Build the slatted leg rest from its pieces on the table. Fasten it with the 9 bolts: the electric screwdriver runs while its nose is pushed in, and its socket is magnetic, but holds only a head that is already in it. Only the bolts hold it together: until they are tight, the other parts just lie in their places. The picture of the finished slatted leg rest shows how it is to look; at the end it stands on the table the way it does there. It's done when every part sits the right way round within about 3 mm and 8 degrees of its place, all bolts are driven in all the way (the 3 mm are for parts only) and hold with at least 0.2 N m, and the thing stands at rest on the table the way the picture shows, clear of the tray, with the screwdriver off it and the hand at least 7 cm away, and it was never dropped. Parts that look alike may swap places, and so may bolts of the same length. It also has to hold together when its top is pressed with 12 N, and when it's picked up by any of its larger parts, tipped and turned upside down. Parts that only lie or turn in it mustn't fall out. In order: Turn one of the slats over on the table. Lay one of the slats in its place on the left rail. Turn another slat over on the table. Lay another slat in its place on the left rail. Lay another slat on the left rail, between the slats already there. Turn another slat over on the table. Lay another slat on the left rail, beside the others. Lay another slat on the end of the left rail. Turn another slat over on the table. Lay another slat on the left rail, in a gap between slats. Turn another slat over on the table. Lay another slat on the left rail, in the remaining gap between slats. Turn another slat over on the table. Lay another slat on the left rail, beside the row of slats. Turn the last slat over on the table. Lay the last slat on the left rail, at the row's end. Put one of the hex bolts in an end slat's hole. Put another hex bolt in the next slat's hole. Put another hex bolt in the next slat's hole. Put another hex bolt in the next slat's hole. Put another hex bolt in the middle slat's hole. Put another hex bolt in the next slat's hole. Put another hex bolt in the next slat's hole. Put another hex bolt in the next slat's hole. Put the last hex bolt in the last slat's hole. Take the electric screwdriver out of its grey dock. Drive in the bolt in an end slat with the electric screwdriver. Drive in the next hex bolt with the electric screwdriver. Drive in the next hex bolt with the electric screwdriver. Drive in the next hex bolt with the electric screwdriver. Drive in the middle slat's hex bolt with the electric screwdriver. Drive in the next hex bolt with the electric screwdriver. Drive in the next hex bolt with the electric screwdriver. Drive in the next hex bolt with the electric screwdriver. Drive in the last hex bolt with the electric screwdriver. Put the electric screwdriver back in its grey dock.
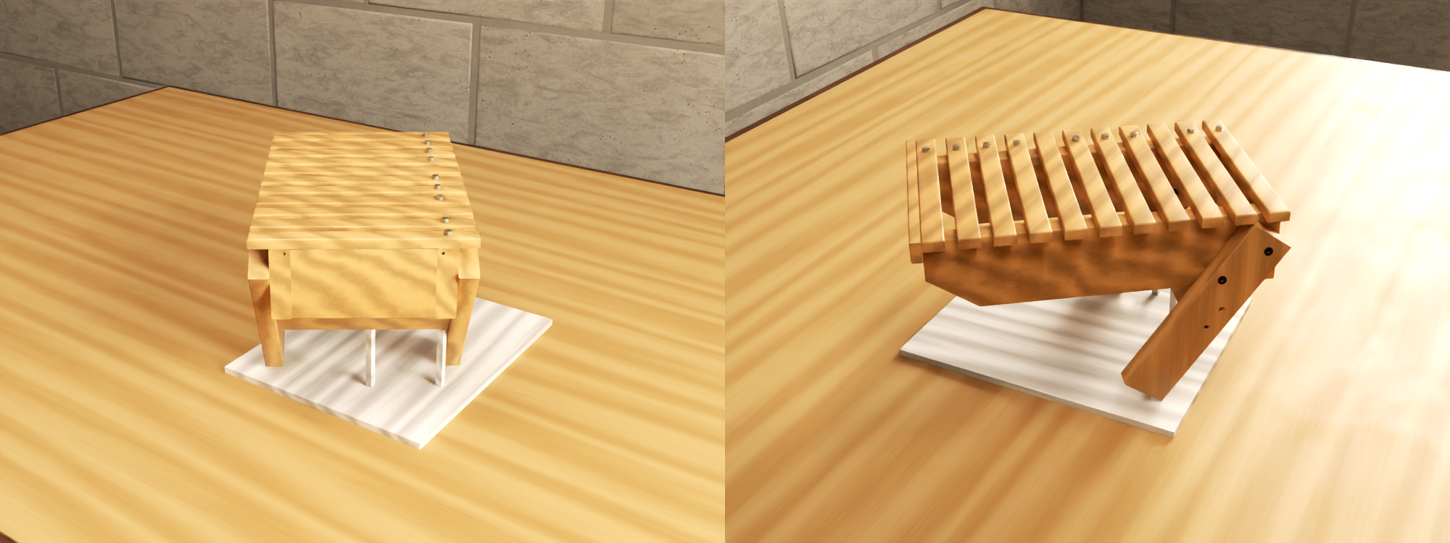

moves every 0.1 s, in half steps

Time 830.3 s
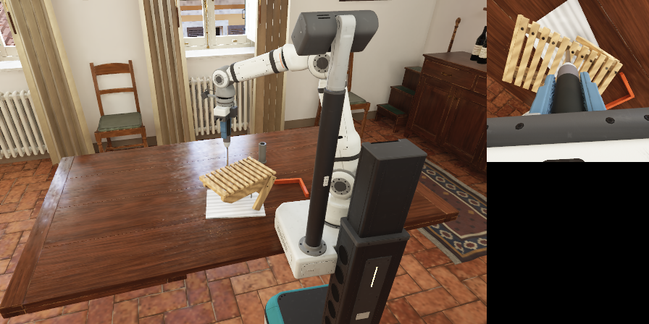C530 R483643540499600498535502594031e563558497

hold
hold
hold
hold
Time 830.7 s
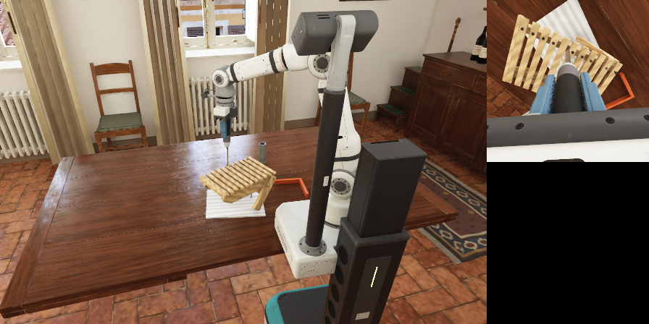C530 R483642540499600498535502594031e563558497

hold
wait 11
R502498501500502500500
R502498501500506500500
R501498503500514500500
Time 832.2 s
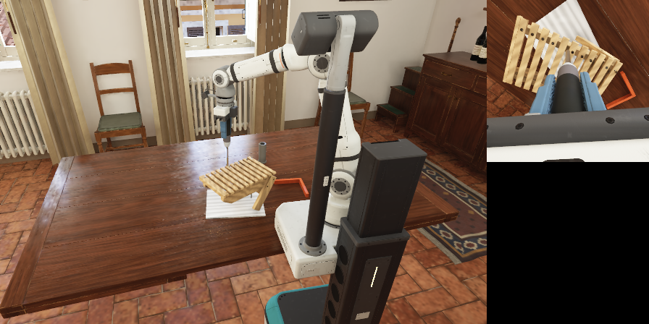C530 R483642540499600498538502592031e563558497

R501498506500524500500
R503498507500530500500
R506498506500534500500
R507498504500536500500
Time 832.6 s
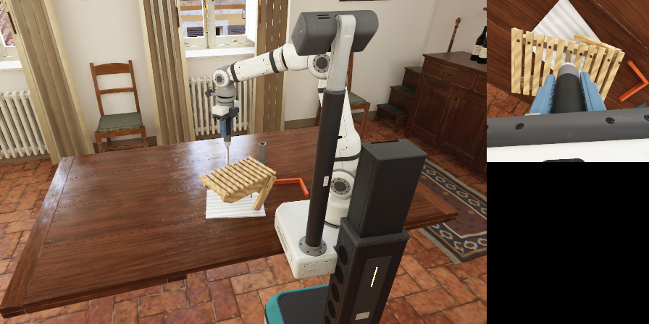C530 R484643541499600498558502581031e563558497

R506498506500536500500
R506498506500534500500
R504498505498532499500
R504496505498528499500
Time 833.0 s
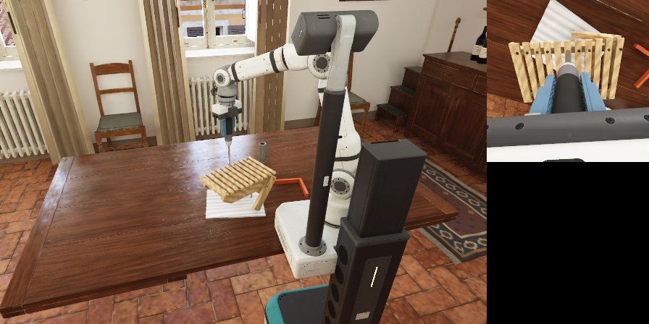C530 R485642543499600498576503565031e563558498

R501496506500522500500
R502498504500516500500
R502498501500512500500
hold
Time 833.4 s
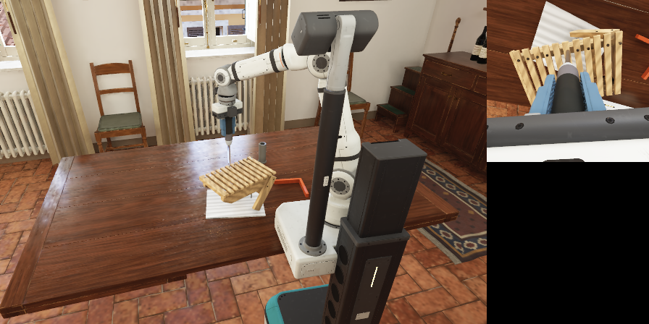C530 R485642543498600498583503556031e563558498

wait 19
R501498498
hold
R501500498
hold
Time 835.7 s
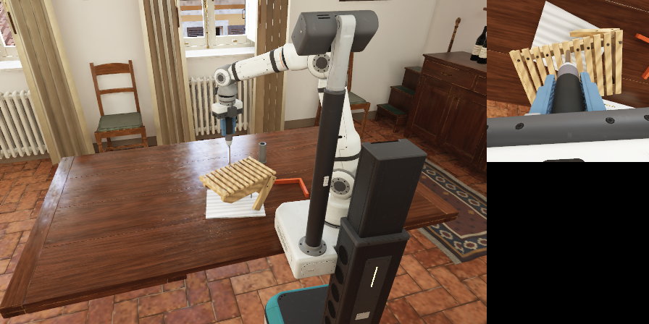C530 R485643543498600498583502556031e563558498

hold
R499500497
hold
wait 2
R500500500
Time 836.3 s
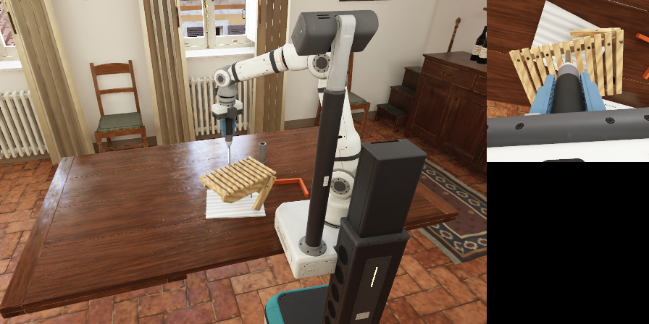C530 R485643543498600498583502556031e563558498

hold
R501500498
hold
R501500498
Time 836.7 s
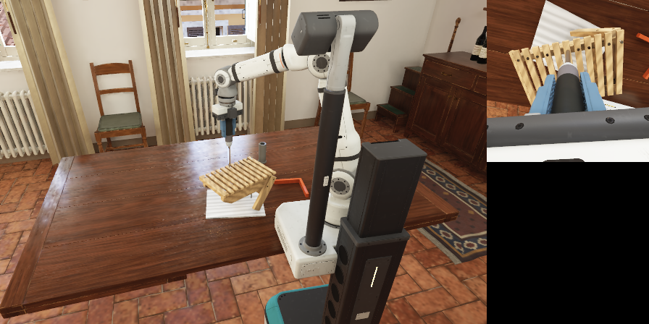C530 R485643543498600498583503556031e563558498

hold
R499500497
hold
R501500498
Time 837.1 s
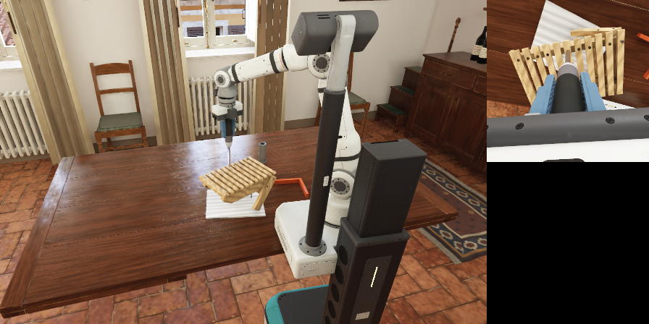C530 R485644542498600498583503556031e563558498

hold
R501500498
hold
hold
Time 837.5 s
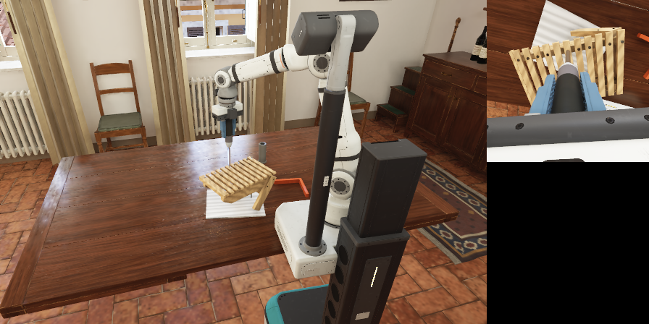C530 R485644542498600498583503556031e563558498

hold
hold
R500500500
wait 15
R498496499
